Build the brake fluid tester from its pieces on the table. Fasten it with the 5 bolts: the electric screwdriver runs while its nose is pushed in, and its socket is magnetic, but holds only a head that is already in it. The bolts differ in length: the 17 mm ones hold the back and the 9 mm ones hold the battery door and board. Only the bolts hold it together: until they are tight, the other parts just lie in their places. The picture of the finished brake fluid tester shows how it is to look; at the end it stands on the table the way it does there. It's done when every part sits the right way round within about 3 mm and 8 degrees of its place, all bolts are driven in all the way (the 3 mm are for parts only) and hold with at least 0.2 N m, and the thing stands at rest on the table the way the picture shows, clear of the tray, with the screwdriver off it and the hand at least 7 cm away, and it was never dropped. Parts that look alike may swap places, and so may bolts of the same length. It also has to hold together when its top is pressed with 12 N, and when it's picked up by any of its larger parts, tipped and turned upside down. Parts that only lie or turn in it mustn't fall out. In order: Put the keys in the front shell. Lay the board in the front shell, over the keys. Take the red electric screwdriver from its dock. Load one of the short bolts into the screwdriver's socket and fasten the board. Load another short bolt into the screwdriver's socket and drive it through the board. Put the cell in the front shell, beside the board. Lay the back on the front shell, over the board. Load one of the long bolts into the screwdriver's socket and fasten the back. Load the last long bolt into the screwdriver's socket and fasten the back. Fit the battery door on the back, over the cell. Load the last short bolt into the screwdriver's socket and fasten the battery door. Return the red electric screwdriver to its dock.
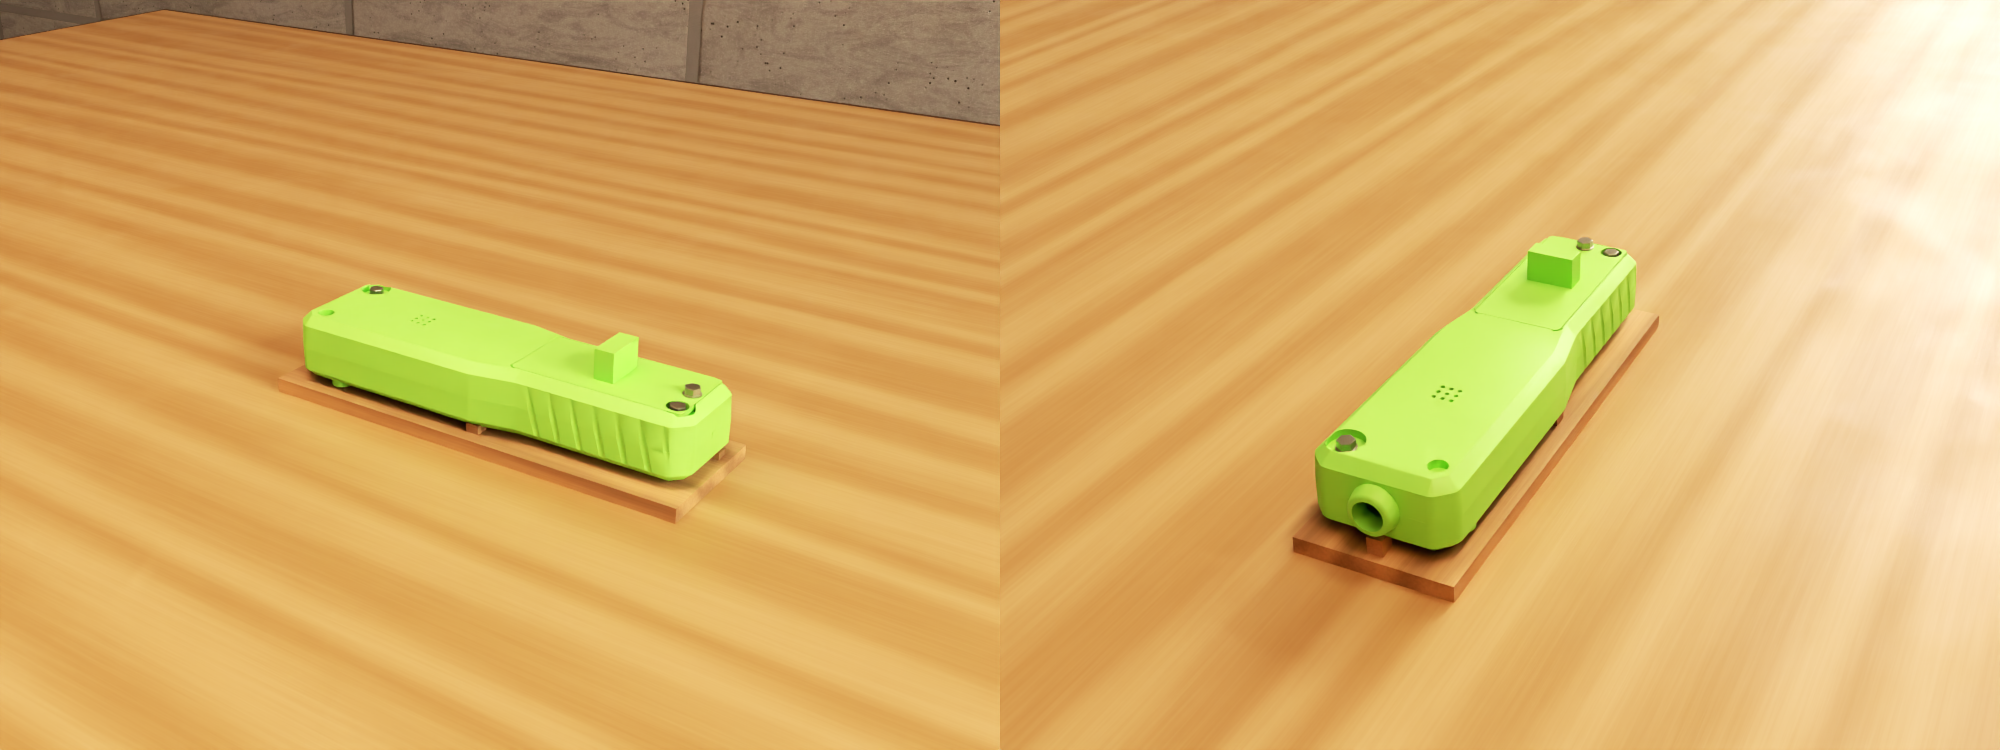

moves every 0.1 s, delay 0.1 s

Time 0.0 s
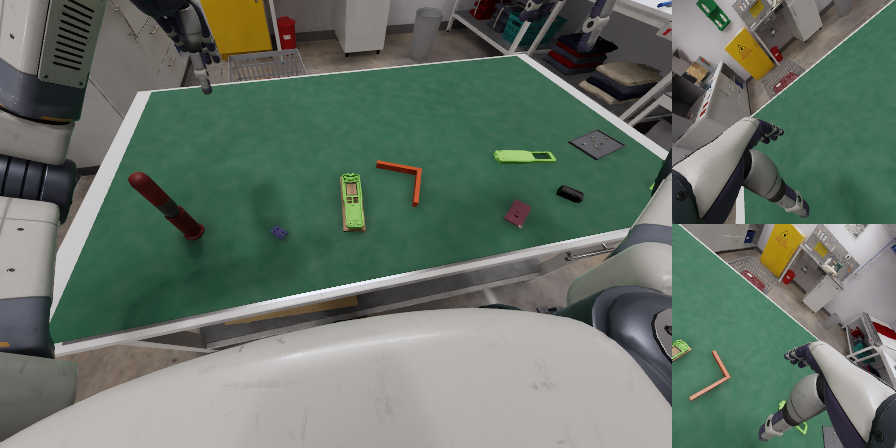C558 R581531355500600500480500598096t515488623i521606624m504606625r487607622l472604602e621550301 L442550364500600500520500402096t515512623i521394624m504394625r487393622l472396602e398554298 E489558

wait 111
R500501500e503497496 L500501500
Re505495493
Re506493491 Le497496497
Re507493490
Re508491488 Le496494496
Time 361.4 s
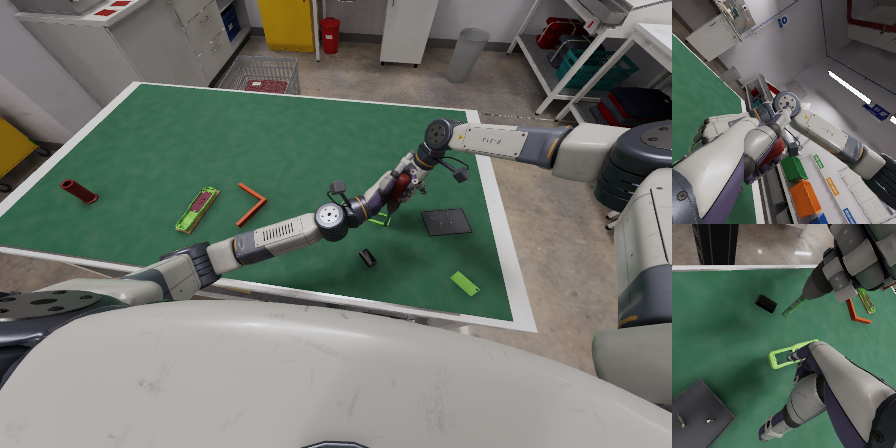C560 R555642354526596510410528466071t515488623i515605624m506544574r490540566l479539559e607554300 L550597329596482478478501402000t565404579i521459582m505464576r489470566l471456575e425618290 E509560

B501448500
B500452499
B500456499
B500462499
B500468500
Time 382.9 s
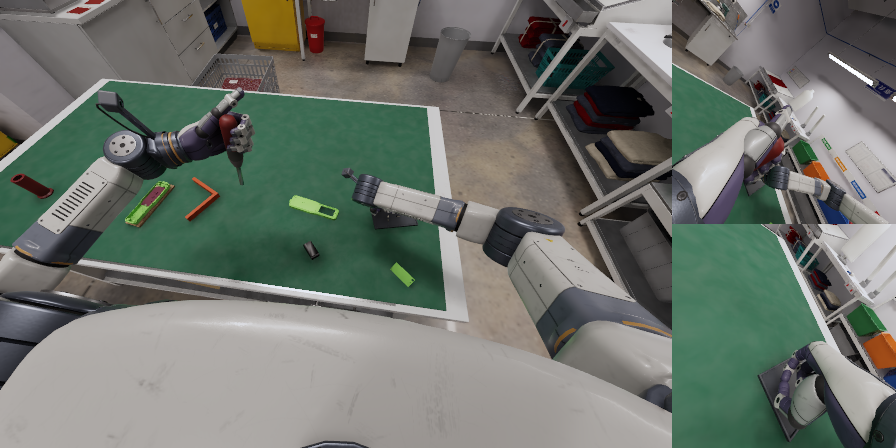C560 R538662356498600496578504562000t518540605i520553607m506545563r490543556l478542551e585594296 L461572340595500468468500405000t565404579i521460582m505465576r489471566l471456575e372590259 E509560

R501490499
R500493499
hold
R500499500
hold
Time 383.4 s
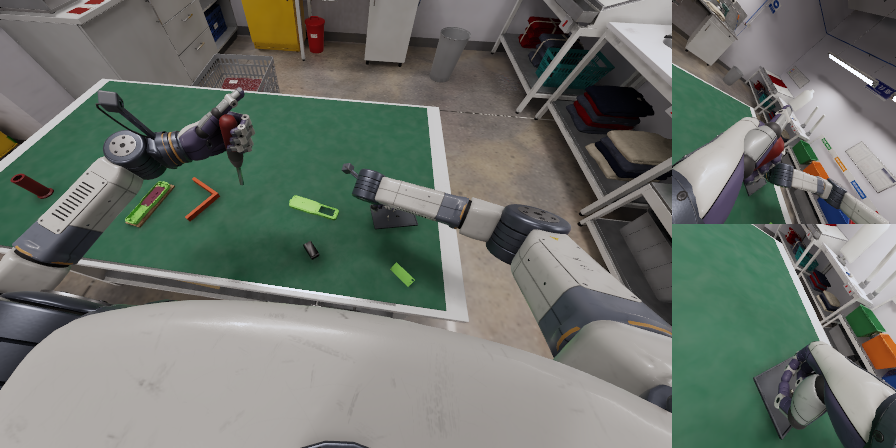C560 R538658356498600496578504562000t518540605i519553607m507545563r490543556l478542551e587592296 L461572340595500468468500405000t565404579i521460582m505465576r489471566l471456575e372590259 E509560

hold
hold
hold
Rt500506497
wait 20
Rt500509496i502491494m500500501
R500498500500499500500t501515491i503486489r500500501l500500501
R500496500500498500500t502516490i504485488r499500500
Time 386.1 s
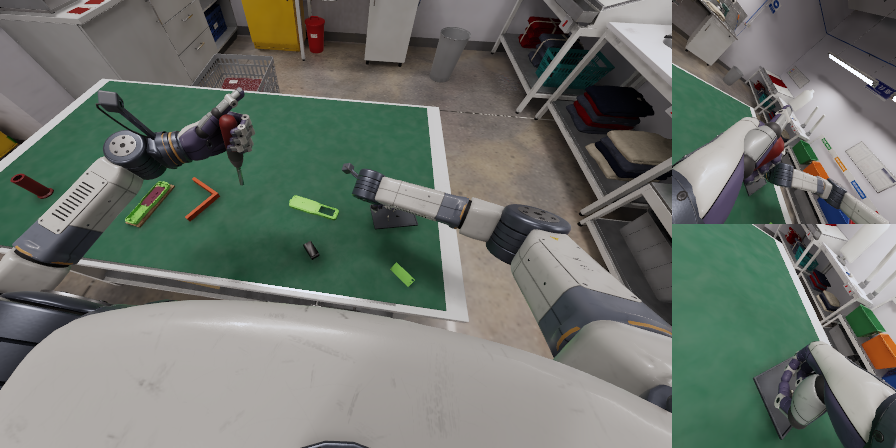C560 R538658356498600496578504563000t518541606i519553607m507545563r490543556l478542551e587592296 L461572340595500468468500405000t565404579i521460582m505465576r489471566l471456575e372590259 E509560

R500495501500497500500t502517489i504484487e503493503
R499495502499495500500t502517490m500500499
R498494503499493499500l500500499
R497494503499491499500
R497493504499490499500i504483487
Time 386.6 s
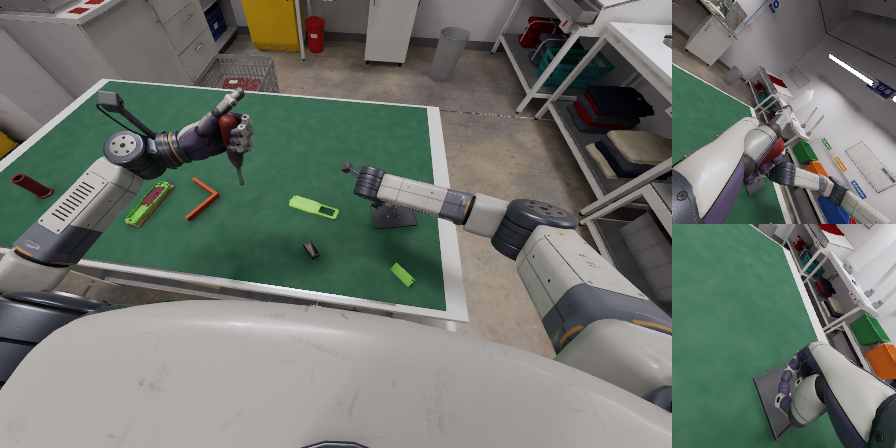C560 R537655357500600494571504570000t518541606i519554607m507545563r489542556l478542551e588589298 L461572340595500468468500405000t565404579i521460582m505465576r489471566l471456575e372590259 E509560

R496493504498488498500r500501500
R495493505498485498500
R495494505498484498500
R496495505499484498500
R496497505499483497500
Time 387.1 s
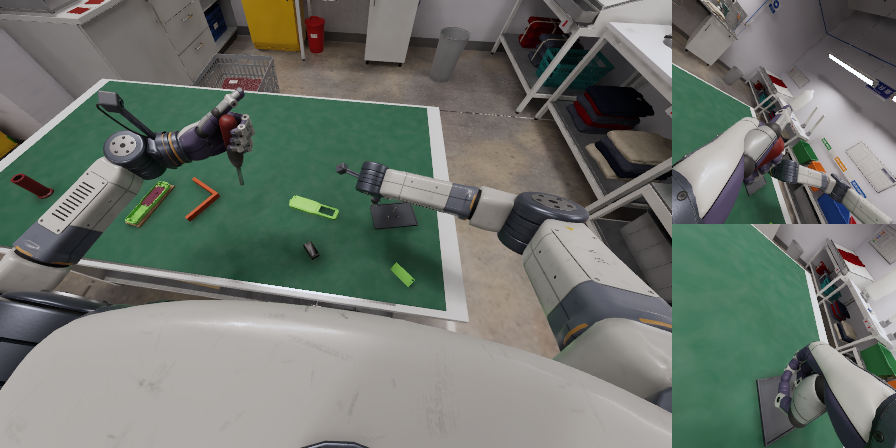C560 R535652360505600492551504586000t518541606i519554608m507545562r490543556l478542551e590585299 L461572340595500468468500405000t565404579i521460582m505465576r489471566l471456575e372590259 E509560

R496497505499483497500i504483486
R496497506499483497500e503489504
R496496505499483497500t502516489
R496496505499483497500
R496497505499483497500
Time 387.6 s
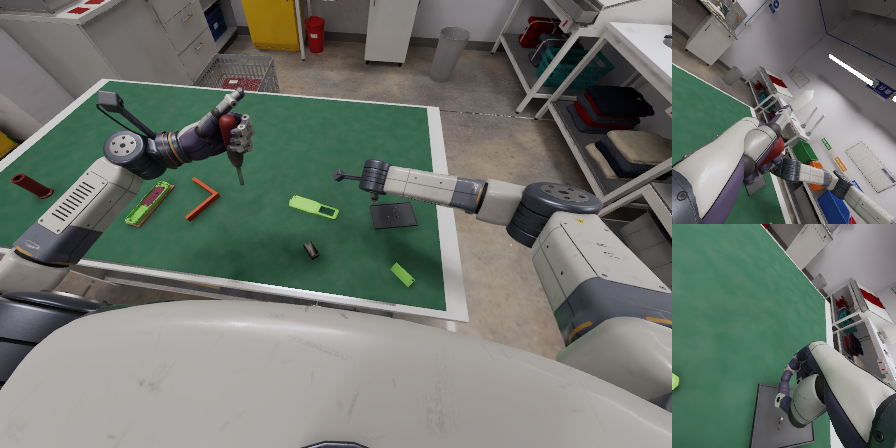C560 R533650362513599492526504597000t518541606i519554608m507545562r490543556l478542551e591581300 L461572340595500468468500405000t565404579i521460582m505465576r489471566l471456575e372590259 E509560

R496497506500483498500
R495496506500483498500
R495496505500483497500
R495497505500483497500
R495496505500483497500
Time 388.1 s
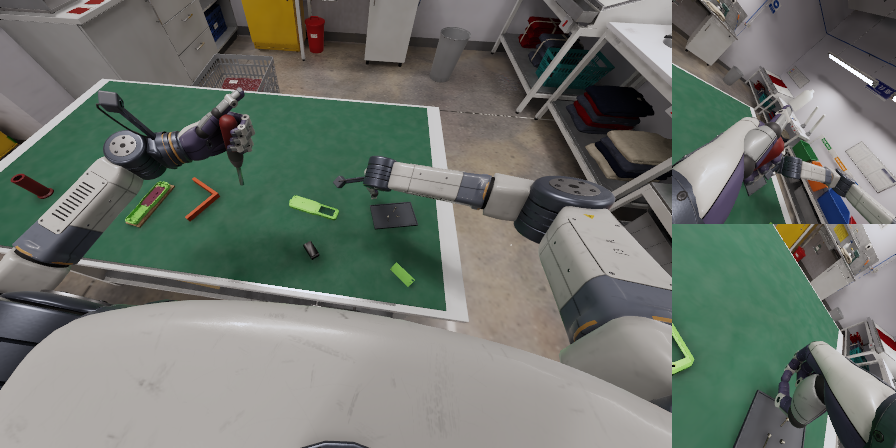C560 R531649365520598497495504600000t518541606i519554608m507545562r490543556l478542551e592578301 L461572340595500468468500405000t565404579i521460582m505465576r489471566l471456575e372590259 E509560

R495496505501483497500e502489503
R496496505501483497500
R496497505501483497500
R497497505501484497500
R496497505501483498500
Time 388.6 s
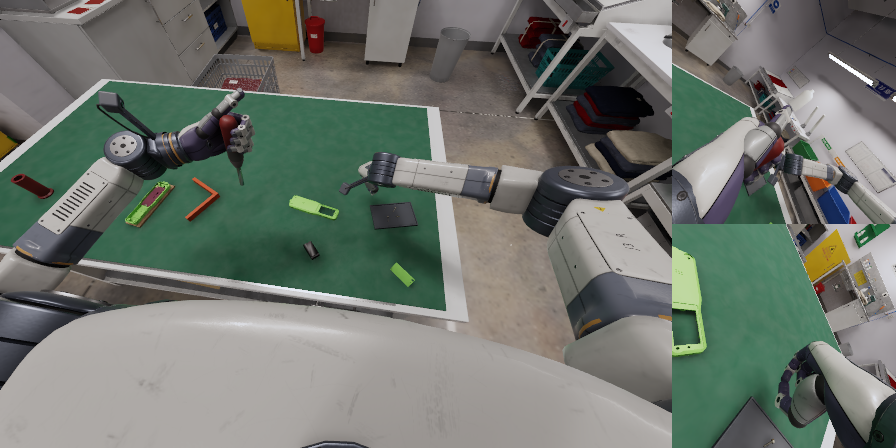C560 R529647368525597505465504594000t518541606i519554608m507545562r490543556l478542551e594574302 L461573340595500468468500405000t565404579i521460582m505465576r489471566l471456575e372590259 E509560

R496496505501483498500
R497496503502483497500t502516490
R497496502502483497500
R497496500503484497500
R497496499503484497500e504490501
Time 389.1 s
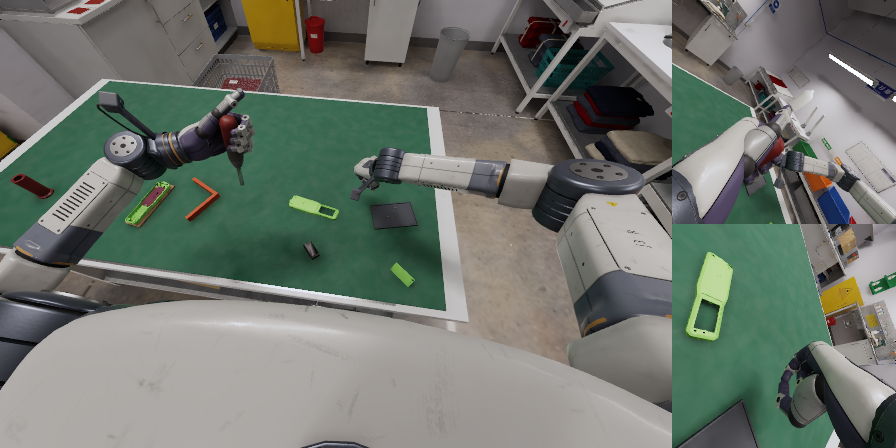C560 R527645371527595517437504577000t518541606i519554608m507545562r490543556l478542551e596570302 L461573340595500468468500405000t565404579i521460582m505465576r489471566l471456575e372590259 E509560

R498497497503484497500
R499495497504484496500
R500495495505484496500
R500495493506484496500
R501495492506484496500
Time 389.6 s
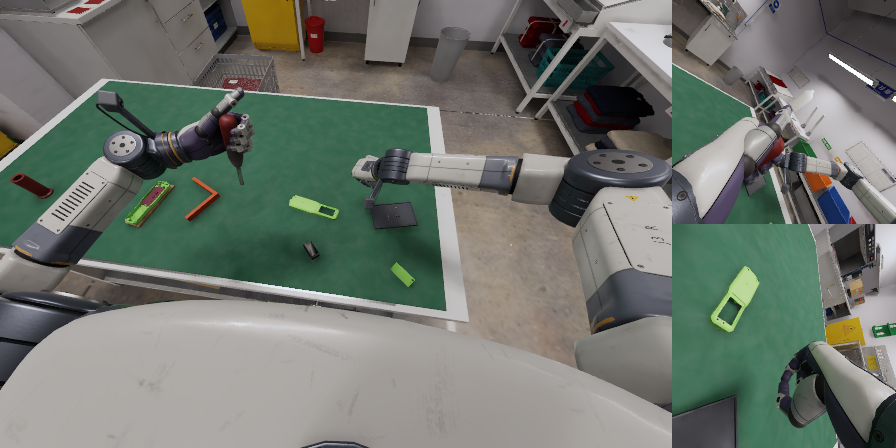C560 R526642369527591533417504556000t518541606i519554608m507545562r490543556l478542551e599565301 L461572340595500468468500405000t565404579i521460582m505465576r489471566l471456575e372590259 E509560

R501495491506485497500
R501495490506485497500
R502495490507485497500
R502494490507484497500
R503495490507484498500e511489494
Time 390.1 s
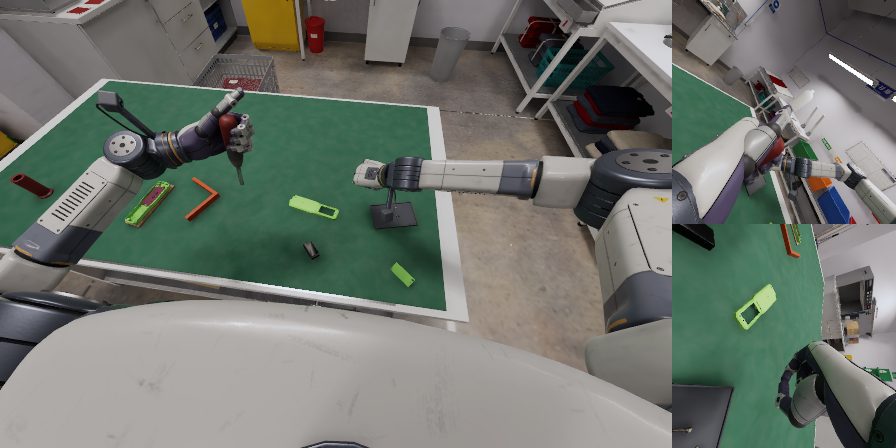C560 R526639365521584550405504532000t518541606i519554608m507545562r490543556l478542551e605562298 L461572340595500468468500405000t565404579i521460582m505465576r489471566l471456575e372590259 E509560

R502494490507484499500i504483485
R502495490507485499500 L500500500
R503496490507485499500 L501502501499499501500
R503495491508485499500 L503504503498499501500
R503495491508485500500 L506506506497498501500
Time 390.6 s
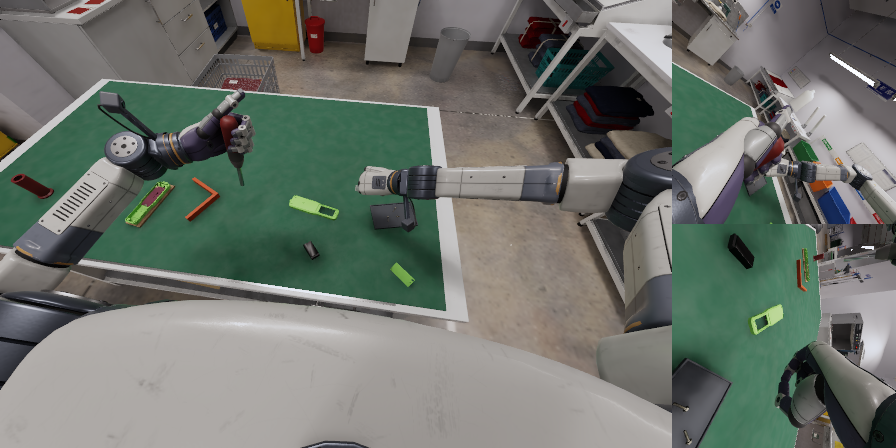C560 R527637361508577563400504508000t518541606i519554608m507545562r490543556l478542551e610559295 L462573340595500469469499405000t565404579i521460582m505465576r489471566l471456575e372590259 E509560

R502495491507484500500 L509507510496497501500
R503496491507484501500 L512510514496495501500
R502496491507485501500 L515512516495495501500
R503496491507485502500 L519514518494494501500
R503495492508484502500 L523515520493493501500
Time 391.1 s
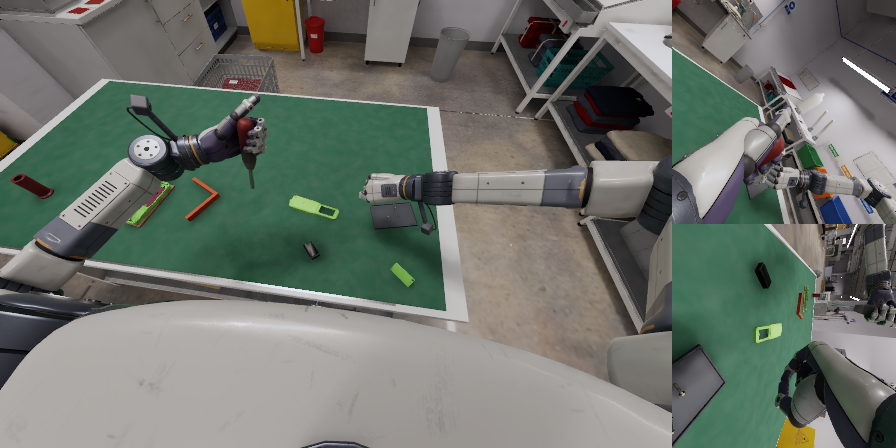C560 R528634356486566573403504478000t518541606i519554608m507545562r490543556l478542551e615555291 L469579348597498476476490403000t565404579i521460582m505465576r489471566l471456575e374590266 E509560

R503496492508484503500 L526516521493492500500
R503496492507484503500 L530515521494492500500
R504495492506485503500 L533512519495493499500
R504494493507485503500 L536509516497494499500
R503495492507484504500t501515490 L539507513498495498500e513496531
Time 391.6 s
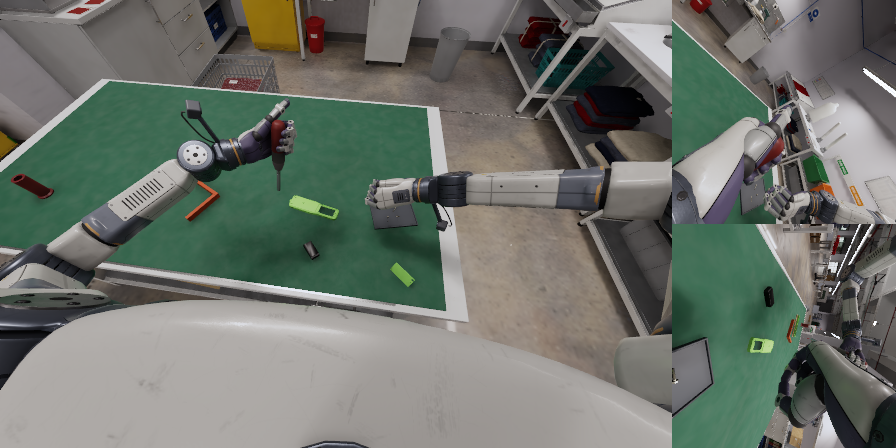C560 R528631352462555574412503452000t518541606i519554608m507545562r490543556l478542551e618553288 L485586359599494488487481403000t565404579i521460582m505465576r489471566l471456575e380593278 E509560

R504495492506484504500 L540504510500496498500
R504496492506485505500 L540501506501497497500
R503495493506485505500 L539497502503499496500
R503495493505484505500 L539494497504501495500
R503495493505484505500 L539493492505504495500
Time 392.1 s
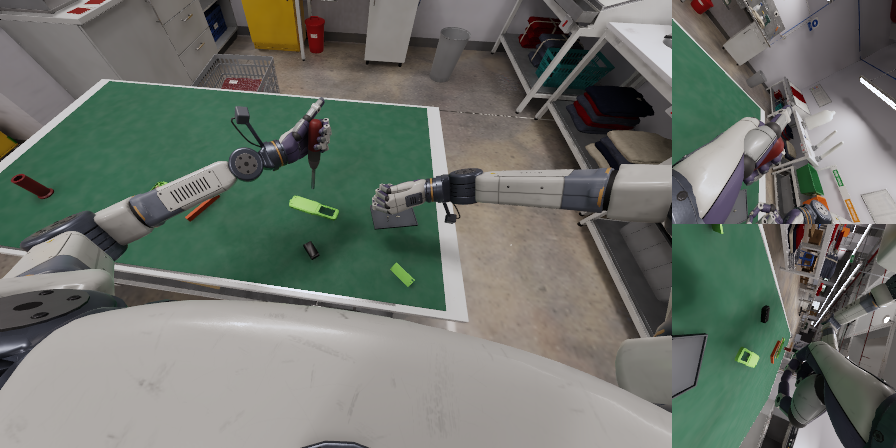C560 R529628348438543565429503430000t518541606i519554608m507545562r490543556l478542551e619554288 L506586361599486491489485402000t565404579i521460582m505465576r489471565l471456575e389591294 E509560

R503496493505485506500 L538491487506506495500e531530506
R502496493505485506500 L537492482506507496500
R502495493504484507500 L534491479507509496500m500499495
R502494493504484507500t501515491 L529493477506510496500
R502495494503486506500 L523495477505511496500
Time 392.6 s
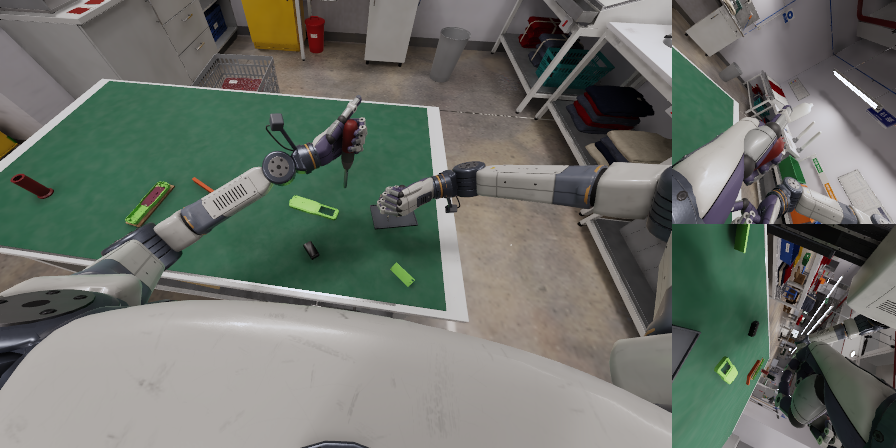C560 R530625343417530548451503413000t518541606i519554608m507545562r490543556l478542551e616557290 L524581351595480475474497403000t565404579i521460581m505465575r489471565l471457575e408610291 E509560

R502496495503487506500 L520495476505511497500
R501497496502489505500e490504509 L516498478505510498500l501501499
R500497496502490504500 L512499480504509499500
R500497498502492504500 L508499484503508500500
R501499498501494503500 L506499487502506500500i500500495l500501498
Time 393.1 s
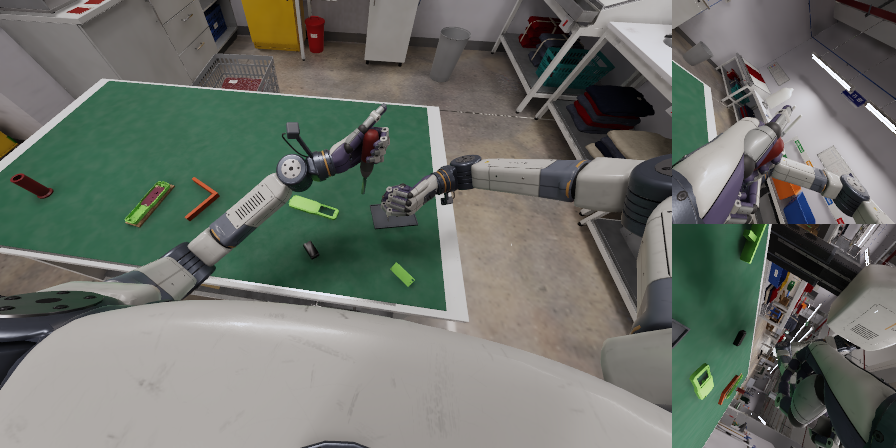C560 R530622340407521532468503405000t518541606i519554608m507545562r490543556l478542551e612559293 L532580340588479458458505409000t565404579i521460581m505465575r489471565l472457575e418618288 E509560

R501499498500496502500 L505500491501504500500
R500499499500497501500 L503501494501503500500m500499495
hold
R499500500
hold
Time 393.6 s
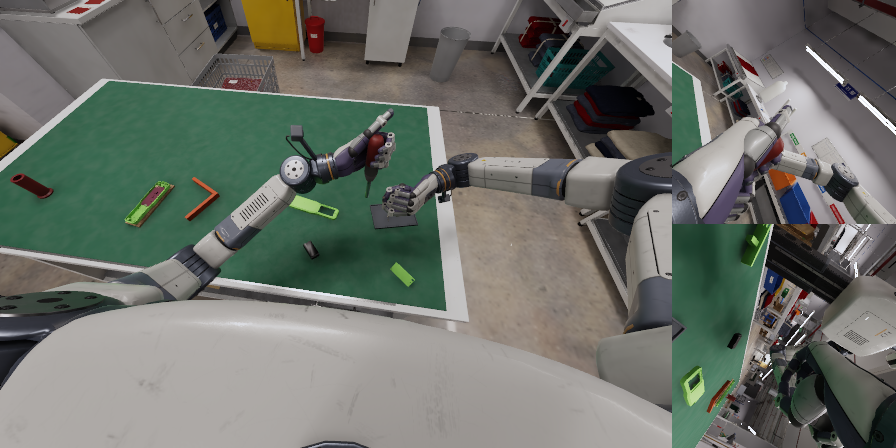C560 R530622340406519527473503404000t518541606i519554608m507545562r490543556l478542551e610560294 L533580337586478454454506411000t565404579i521460581m505465575r489471565l472458574e420619287 E509560

hold
hold
hold
hold
Ri504482485
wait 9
Ri504482484
hold
hold
hold
hold
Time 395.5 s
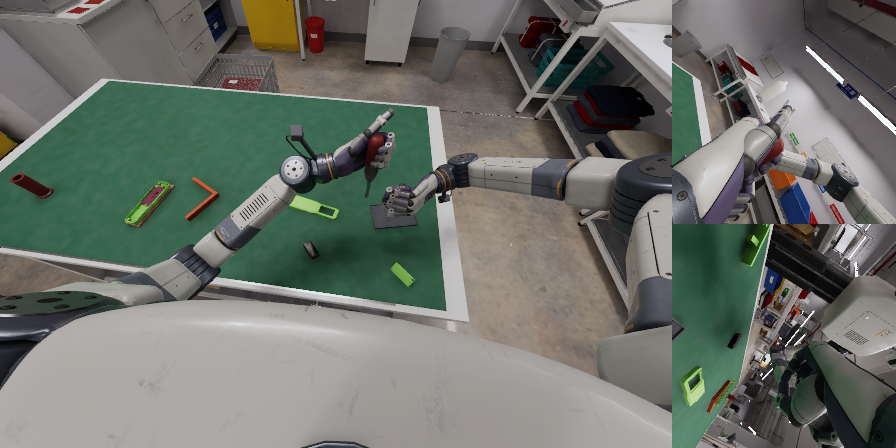C560 R530622340406519527473503404000t518541606i519554608m507545562r490543556l478542551e610560294 L533580337586479454454506411000t565404579i521460581m505465575r489471565l472458574e420619287 E509560

hold
hold
hold
hold
hold
hold
hold
hold
hold
hold
hold
hold
Rt501515492
hold
hold
hold
hold
hold
hold
hold
hold
hold
hold
hold
hold
hold
hold
hold
hold
hold
hold
hold
hold
Ri504482483
hold
Rt501514492
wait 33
Rt500512494i504483484
R498501500t500510496i504485486
R495503501t499508497i503486488
R490506503t501511493i501492496
R487507504t501510493i501493496 L500500500
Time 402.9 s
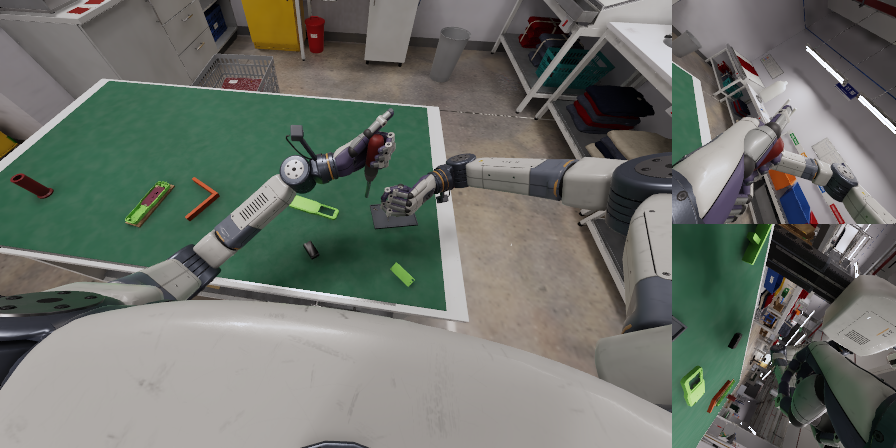C560 R529623340406519527473503404000t518541607i520552606m507545562r490543556l478542551e610561295 L533580337586479454454506412000t565404579i521460581m505465575r489471565l472458574e420619287 E509560

R500500500t501509494i500493496
Ri498494497
R506497498i496495498
Rt501508495
Ri499493496
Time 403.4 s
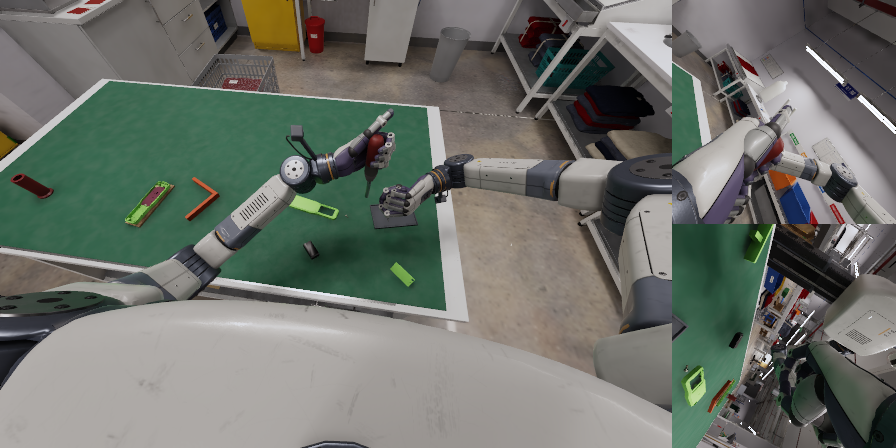C560 R528623340406519527472503404000t516543606i521551607m507545562r490543556l478542551e609561295 L533580337586479454454507412000t565404579i521460581m505465575r489471565l472458574e420619288 E509560

Rt503509495 L499499500
hold
Rt503508496
hold
R500500500i501493496
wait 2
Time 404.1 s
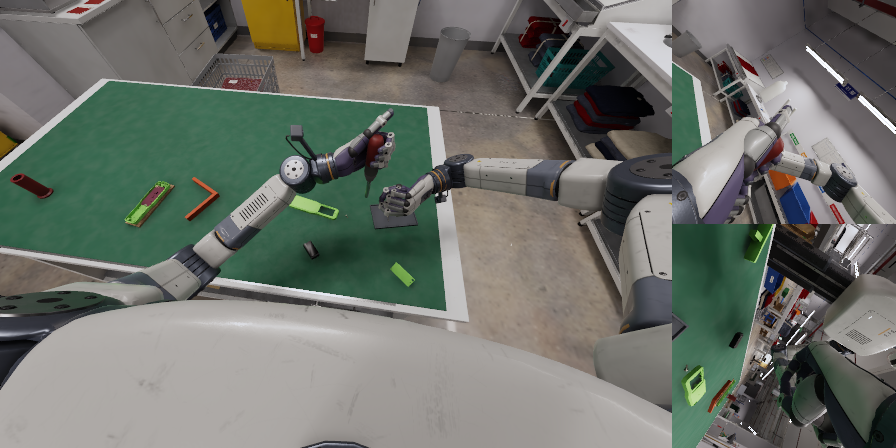C560 R528623340406519527473503404000t516543606i519552608m507545562r490543556l478542551e609561295 L533580337586479454454506411000t565404579i521460581m505465575r489471565l472458574e420619287 E509560

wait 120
R500500500500500499500t503506496i501494496m500500501l500500501 L497499500
R499502501499502497500t502500498i500500498m500500502r500498503l501498502 L492499500500499501500
R496504502498503494500t502493500i499507500m500499506r500498507l501497505 L482498501501499502500
R494506502496505490500t502489502i499510501m500499510r500498508l501498507 L470496501501498503500
R492508503495507487500e500491501 L461495501501497504500
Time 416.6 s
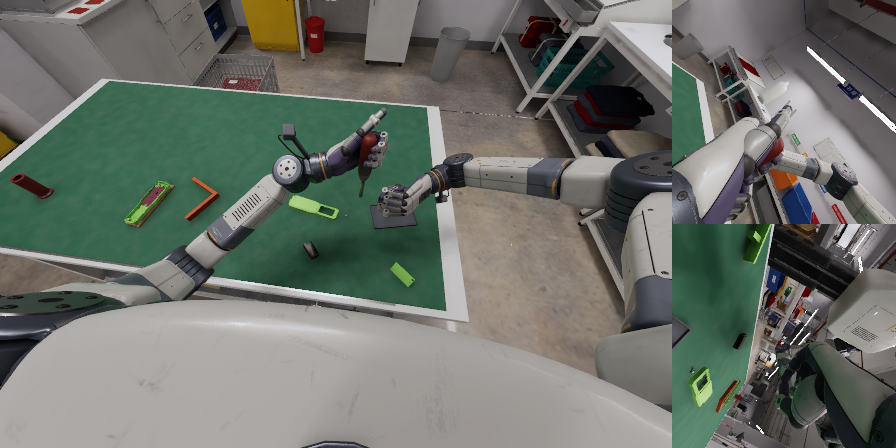C560 R527625341408525530470502405000t517539606i519556607m507544567r490541561l478539555e609560295 L528579337587480455455506411000t565404579i521460581m505465575r489471565l472458574e417618287 E509560

R490509504494508485500t500495500r500499503 L456495500501497504500e461486487
R489510505493508485500m500500502l500500502 L454494500501497504500
R490511505492508485500 L453495501501497505500m500499495
R490510506491508485500e491490508 L452493503501497505500
R490510505491508485500 L452493502501497504500e468483481
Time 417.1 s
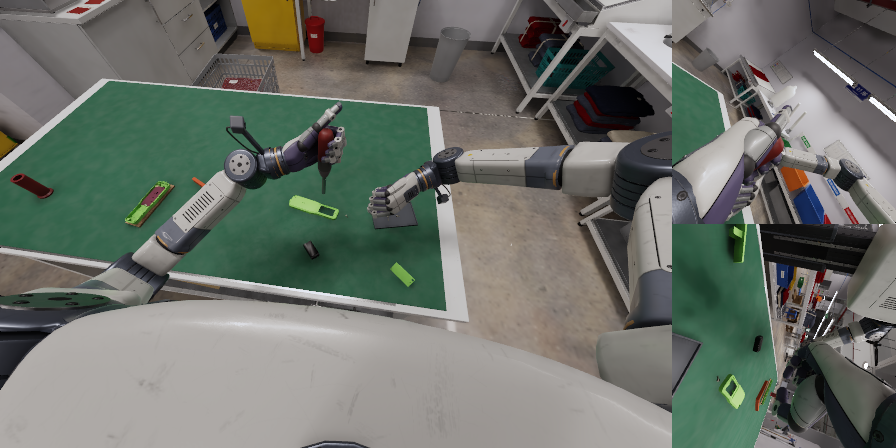C560 R523631344425554537456500410006t518532606i518562608m507543574r490540566l479539560e606553299 L502576338591488460461504408000t565404579i521460581m505465575r489471565l472458574e394609278 E509560

R489510505491508485500e486492510 L453493501501497504500r500500497
R489509506491508486500 L454492501501498504500e475480477
R489513505490508486500e483499511 L454496501500498505500
R489509508490508487500 L453493502501497505500r500499496e478479476
R490513506489508487500e480502511 L455495500500497504500
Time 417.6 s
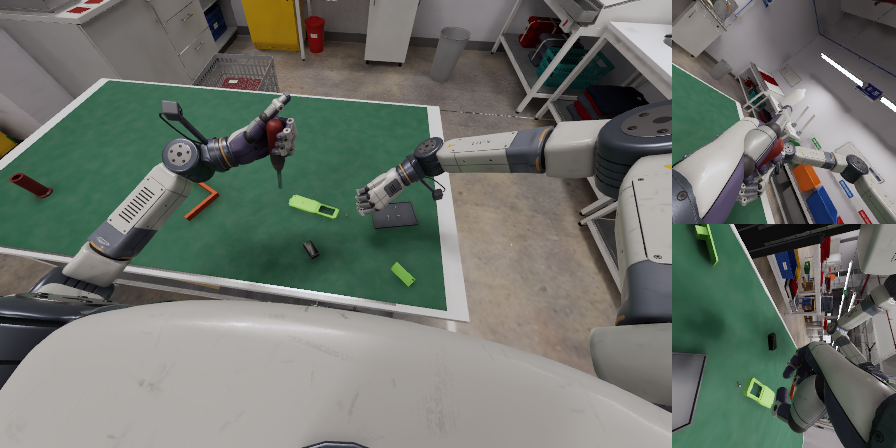C560 R518637347446577535443498418006t518532606i518562608m507543574r490540566l479539560e597549304 L478573339594495466466501406000t565404579i521460581m505465575r489471565l472458574e380600267 E509560

R490509507489508487500e478501511 L457492500500497504500e484481478
R490512505488508488500e478507510 L464495500500498503500i501500495r500500497
R489510507488508488500e474505510 L473494502501499503500e492486488
R490514506488508488500 L484498502
R489511508488508489500e472511509
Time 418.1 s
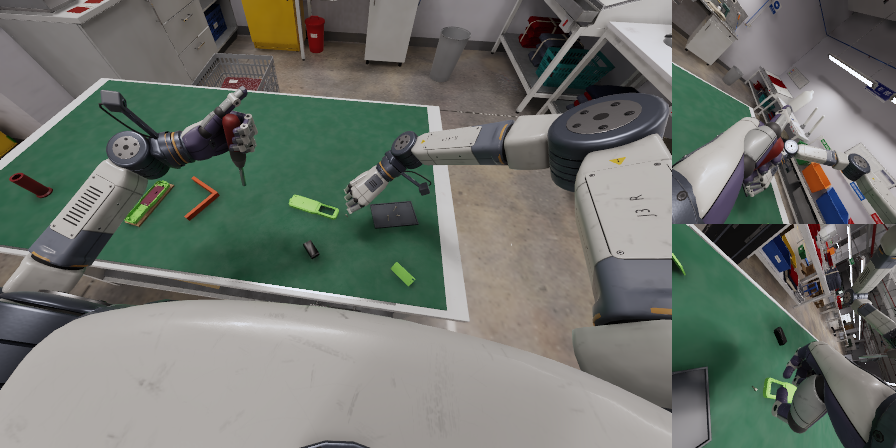C560 R514644350467591524433495426006t518532606i518562608m507543574r490540566l479539560e587552309 L462572339595500469469500405000t565404579i522461581m505465575r489472564l472458574e375595259 E509560

R490513507487508490500e472518507 Lm500499495
R490513507487508490500e471521505
R490513507487508490500e468523504
R490515506488507491500
R492515505491505494500e473527499 L499500500500499501500
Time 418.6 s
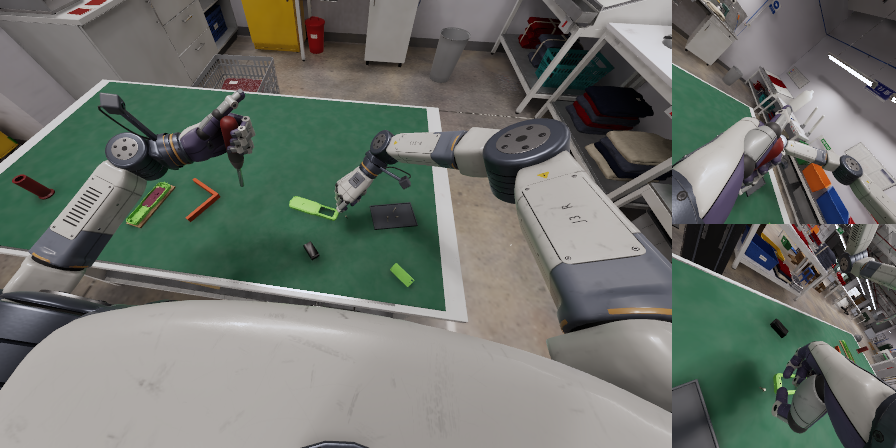C560 R509652353487599504422492438006t518532606i518562608m507543574r490540566l479539560e572562312 L462573339595500468468500405000t565404579i522461581m505465575r489472564l472458574e375595259 E509560

R495517504494504496500 Li500500495
R499517502497502498500e486524496
R499513500499501499500
R500508499
hold
